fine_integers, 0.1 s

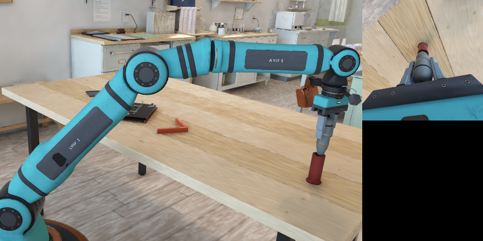R 724 -660 925, 0 1 -100, -97 26 0, 37. Base. Camera -368 -1021 1297, 72 62 -32, 67 -74 7
72401,-65999,92467,-19151,24876,99,3667,0,0,0

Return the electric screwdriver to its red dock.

72371,-65856,91403,-19153,24867,94,2649,5,8,3
